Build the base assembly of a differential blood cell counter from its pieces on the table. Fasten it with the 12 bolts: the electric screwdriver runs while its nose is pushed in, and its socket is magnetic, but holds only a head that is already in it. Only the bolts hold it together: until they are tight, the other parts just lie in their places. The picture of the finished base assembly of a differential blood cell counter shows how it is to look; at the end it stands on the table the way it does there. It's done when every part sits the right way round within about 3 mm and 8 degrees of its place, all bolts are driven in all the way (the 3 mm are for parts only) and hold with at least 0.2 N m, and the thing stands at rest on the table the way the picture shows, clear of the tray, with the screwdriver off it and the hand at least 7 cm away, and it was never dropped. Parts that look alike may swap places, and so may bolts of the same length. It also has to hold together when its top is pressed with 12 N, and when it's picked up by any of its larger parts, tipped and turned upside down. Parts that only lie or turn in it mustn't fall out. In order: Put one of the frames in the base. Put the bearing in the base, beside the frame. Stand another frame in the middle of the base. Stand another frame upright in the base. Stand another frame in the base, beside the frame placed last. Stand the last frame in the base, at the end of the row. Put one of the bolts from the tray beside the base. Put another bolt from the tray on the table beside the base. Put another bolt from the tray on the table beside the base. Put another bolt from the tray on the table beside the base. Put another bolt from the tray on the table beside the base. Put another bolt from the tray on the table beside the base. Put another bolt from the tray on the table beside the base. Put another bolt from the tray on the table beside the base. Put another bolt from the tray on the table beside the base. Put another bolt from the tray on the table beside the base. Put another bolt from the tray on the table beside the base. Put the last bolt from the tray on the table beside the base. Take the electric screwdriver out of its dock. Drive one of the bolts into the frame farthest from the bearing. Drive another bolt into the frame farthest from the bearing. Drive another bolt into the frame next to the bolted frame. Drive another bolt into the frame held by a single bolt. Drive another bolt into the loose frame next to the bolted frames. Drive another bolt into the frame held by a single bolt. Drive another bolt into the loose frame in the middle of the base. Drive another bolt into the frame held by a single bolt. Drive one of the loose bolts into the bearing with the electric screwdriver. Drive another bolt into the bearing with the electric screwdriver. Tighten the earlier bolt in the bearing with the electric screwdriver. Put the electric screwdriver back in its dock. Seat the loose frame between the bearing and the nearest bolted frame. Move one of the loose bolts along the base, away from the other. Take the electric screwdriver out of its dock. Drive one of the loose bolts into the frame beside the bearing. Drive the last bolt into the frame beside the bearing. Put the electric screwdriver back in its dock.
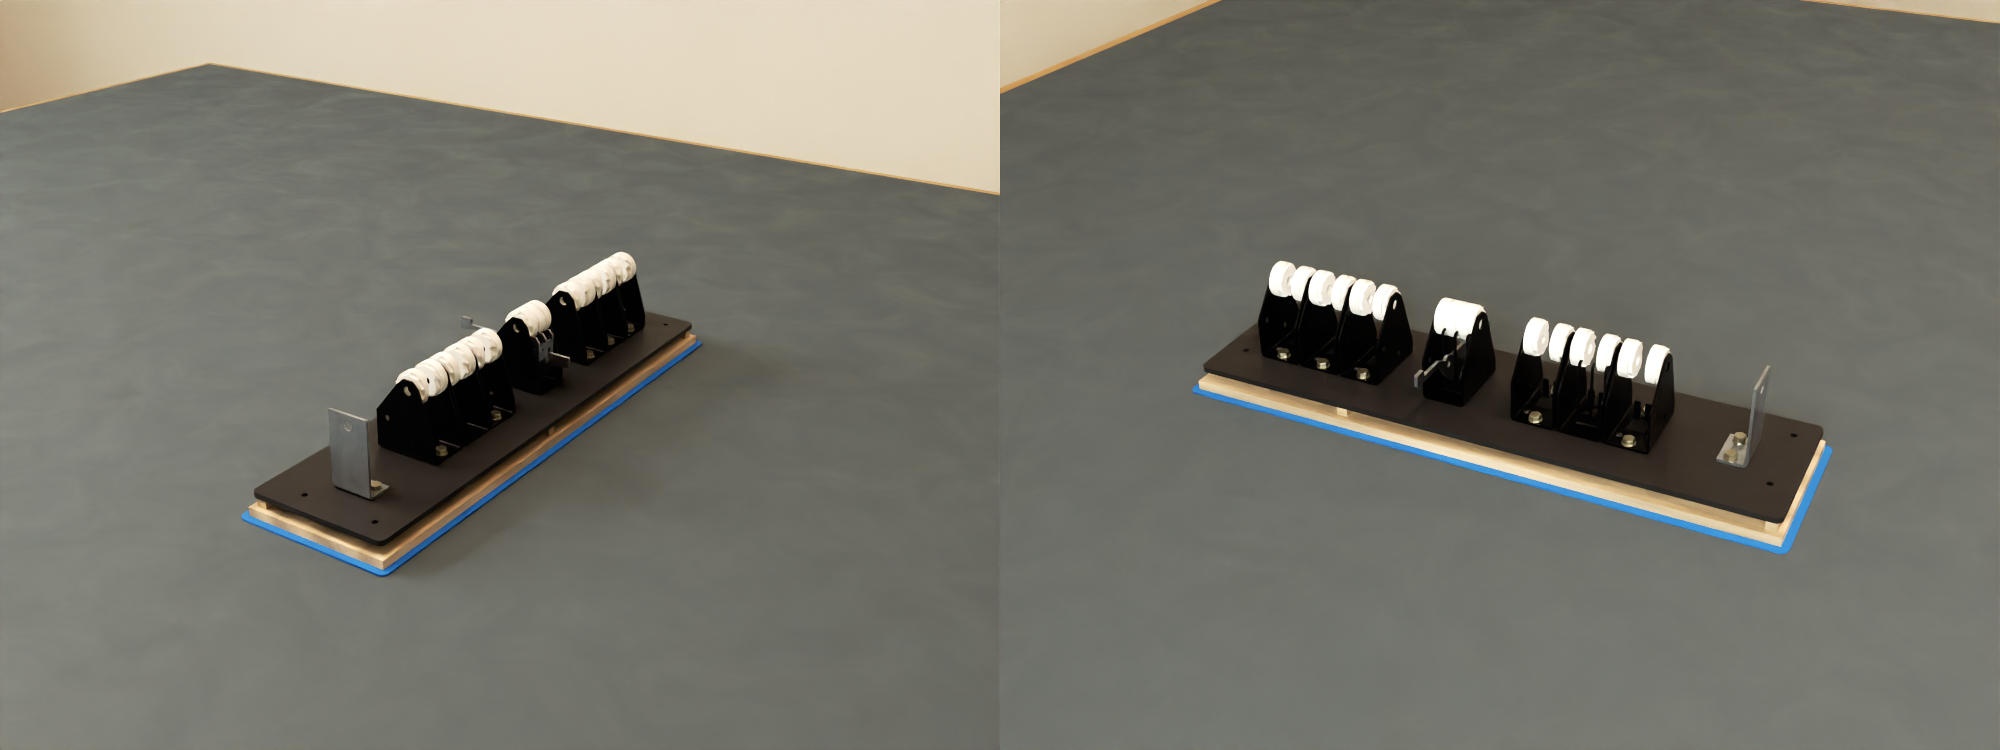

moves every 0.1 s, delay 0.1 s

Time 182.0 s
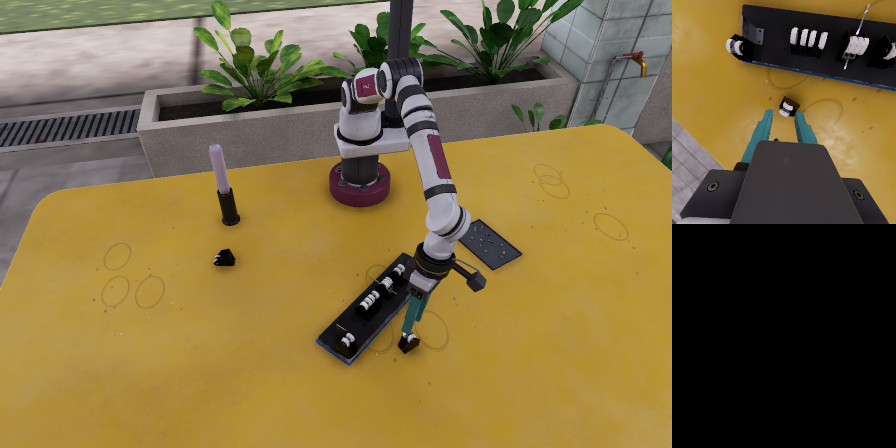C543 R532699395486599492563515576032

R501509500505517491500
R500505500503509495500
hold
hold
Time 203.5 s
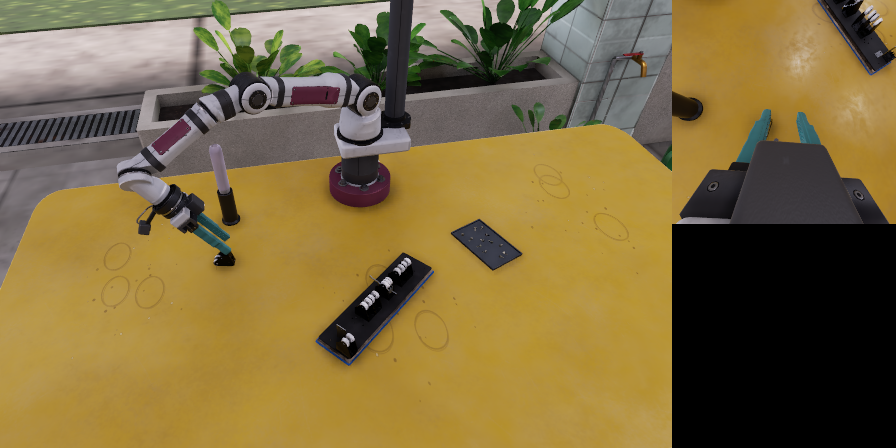C543 R434696450558581504515495401038

R497520503
R500509500
hold
hold
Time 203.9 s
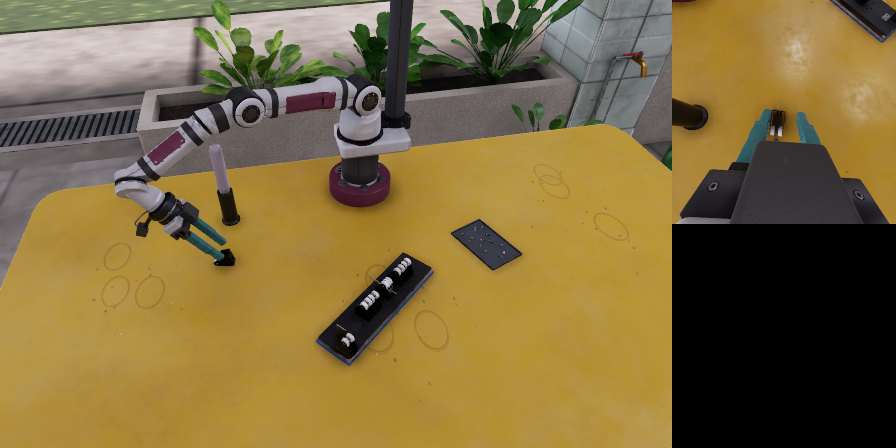C543 R432703452560580502503501400038

R499500500500500500500
hold
hold
hold
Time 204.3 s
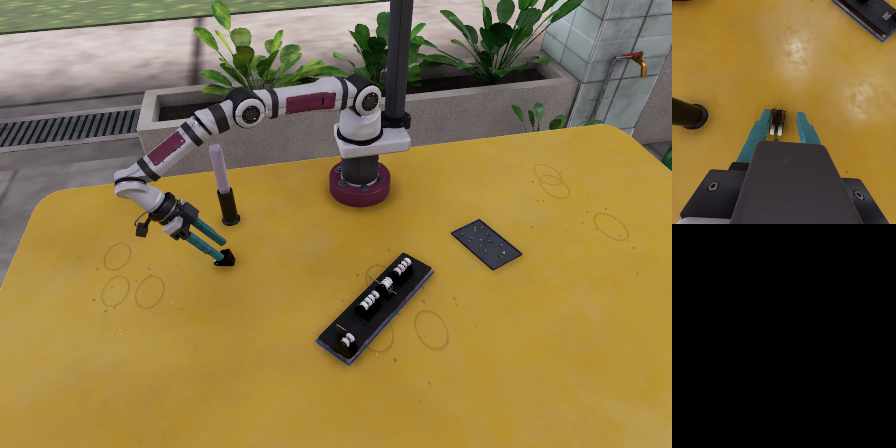C543 R431703452560580502503501400038

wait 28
R500506503500501500500
R500514507500503500500
R500517506500503500500
R499516503
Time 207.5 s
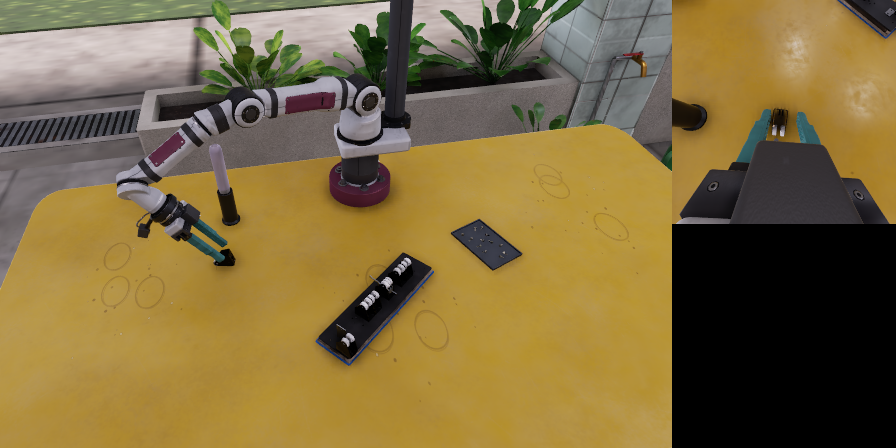C543 R431706454560580501501501400038

R499513501
R499510500
R499506500
R500504500
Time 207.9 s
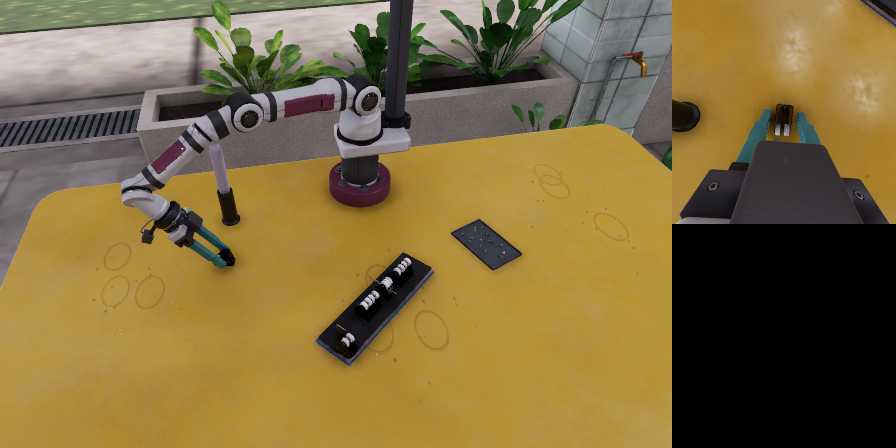C543 R431712454560580500500501400038

R500502500
R500501500
R499501501500500500462
hold
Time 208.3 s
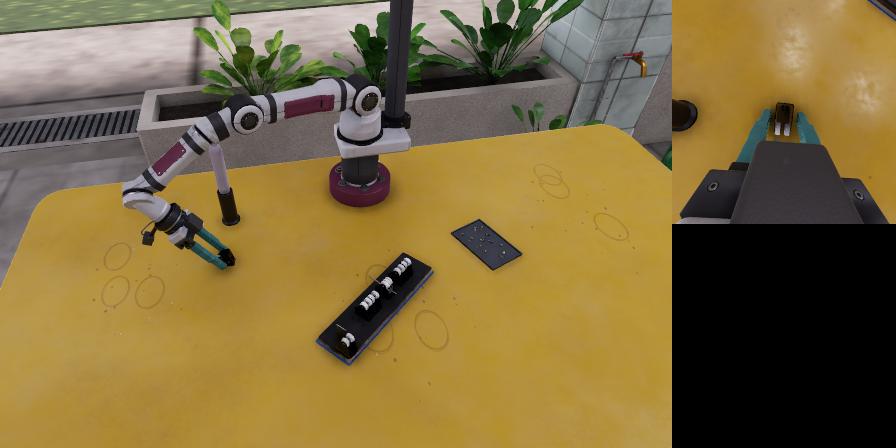C543 R431713454560580500500501400038

R500500500
hold
hold
hold
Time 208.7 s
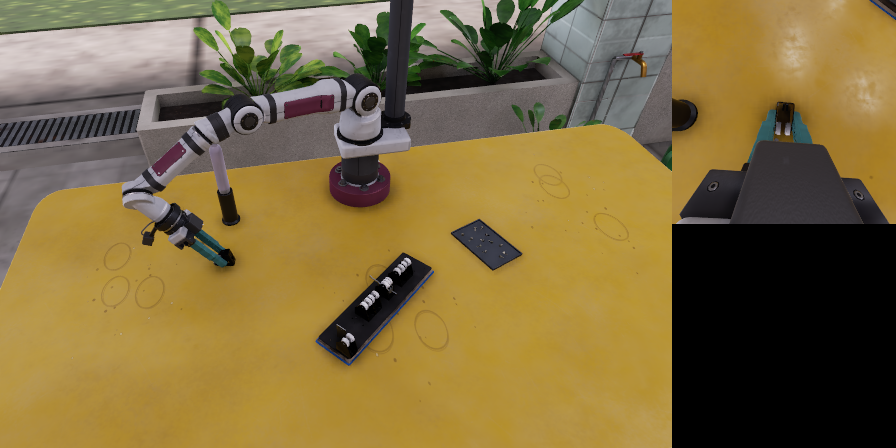C543 R431713454560580500500501400022

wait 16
R500496500
R500492499
R501488499
R501486500
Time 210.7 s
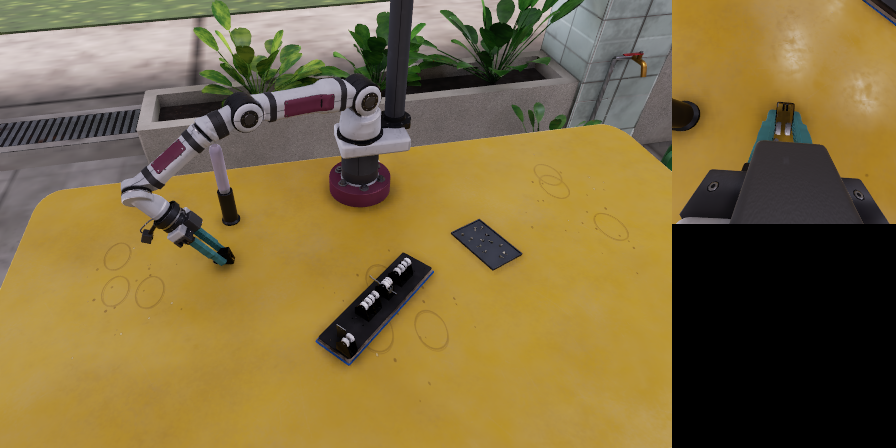C543 R431710454560580500500501400022

R506486497495495500500
R514489492488488499500
R523492488481481499500
R529495486476475499500
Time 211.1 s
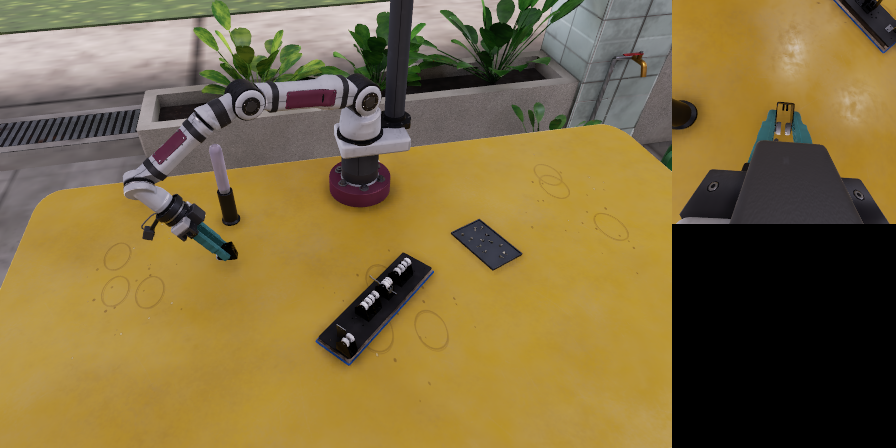C543 R435706452560580498512488401022

R532497486473473499500
R533499487472472498500
R534500488471472498500
R534500489471473499500
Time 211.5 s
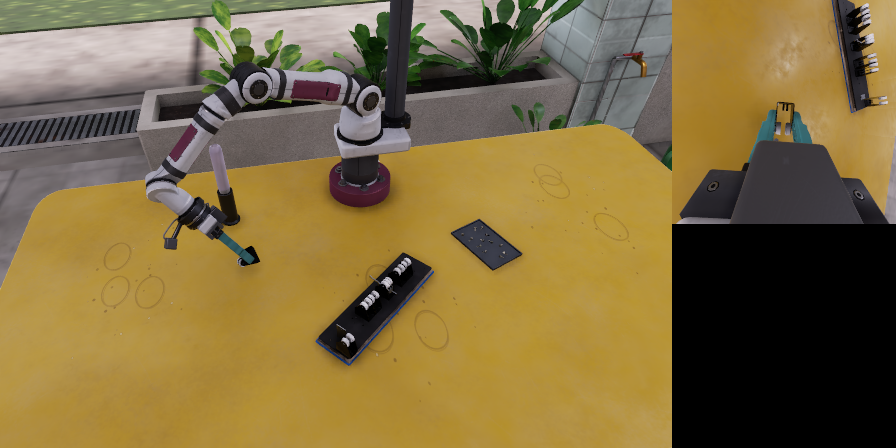C543 R451705446564576490552448432022

R535500490471473499500
R536500492471473499500
R536499494470473498500
R535498496470474498500
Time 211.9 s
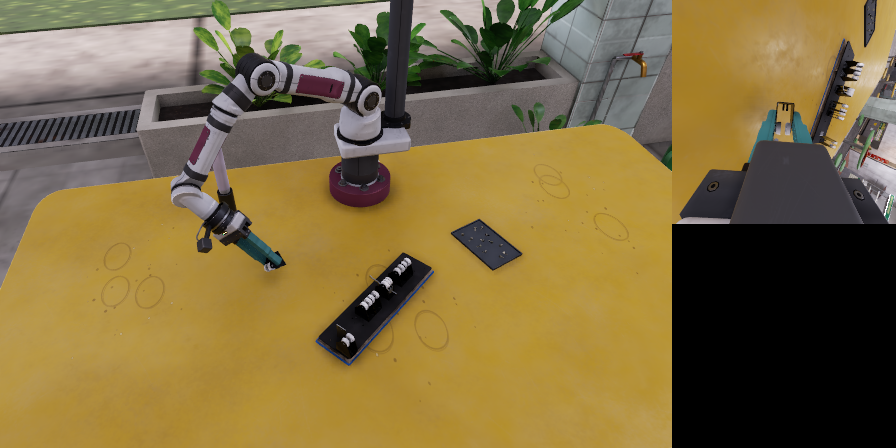C543 R465705442568571485568430478022

R535498498469474498500
R535498499469475498500
R535498501469475498500
R534498503468476498500
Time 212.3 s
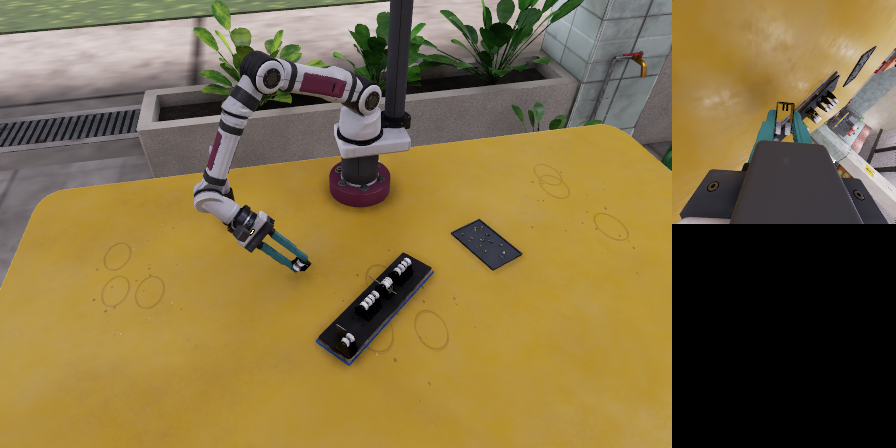C543 R482704441577561482562435544022

R533498504467477497500
R532499504467477497500
R531499505467478497500
R530499505467479496500
